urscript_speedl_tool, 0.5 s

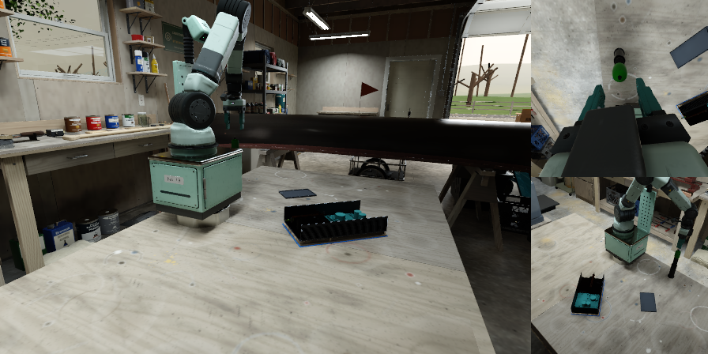R -142 127 1366, 0 100 0, 97 0 -23, 58. Camera 418, 0 26 97, 100 -1 0

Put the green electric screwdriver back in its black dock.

speedl(in_tool([-0.001, 0.000, -0.002, 0.00, 0.00, 0.00]), a=5)
rq_move(97)
